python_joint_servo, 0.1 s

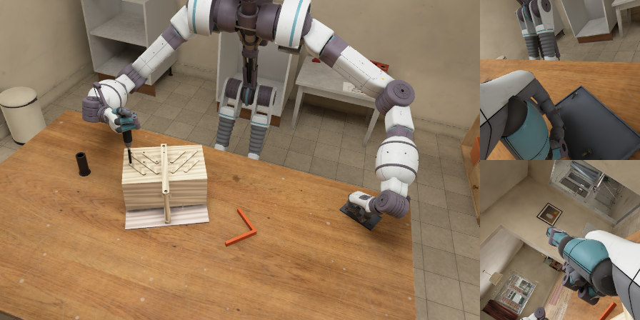R joints 33 40 -9 102 130 -58 18, 626 -185 370, -34 93 9, 94 34 5, 0, tips 85 117 98, 32 47 79, 7 44 72. L joints 53 69 -56 70 105 -98 -133, 463 626 19, -10 2 -99, 62 78 -5, 0, tips 24 -50 133, 28 -65 135, 9 -55 82. Torso joints 515. Base. Camera 1587 381 1150, -74 -17 -65, -29 95 8
right.servo_j([0.573, 0.707, -0.163, 1.772, 2.263, -1.005, 0.306])
right.gripper.move(0.000)
right.move_thumb(0.085, 0.117, 0.098)
right.move_index(0.032, 0.047, 0.079)
right.move_middle(0.007, 0.044, 0.072)
left.servo_j([0.918, 1.207, -0.974, 1.230, 1.841, -1.702, -2.315])
left.gripper.move(0.000)
left.move_thumb(0.024, -0.050, 0.133)
left.move_index(0.028, -0.065, 0.135)
left.move_middle(0.009, -0.055, 0.082)
torso.move(0.515)
base.move(0.000, 0.000, 0.000)

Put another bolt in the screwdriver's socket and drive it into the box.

right.servo_j([0.612, 0.694, -0.202, 1.794, 2.251, -1.001, 0.343])
right.move_thumb(0.084, 0.118, 0.099)
right.move_index(0.032, 0.048, 0.075)
right.move_middle(0.007, 0.047, 0.069)
left.servo_j([0.892, 1.195, -0.939, 1.255, 1.929, -1.639, -2.186])
left.move_thumb(0.024, -0.053, 0.132)
left.move_index(0.029, -0.063, 0.134)
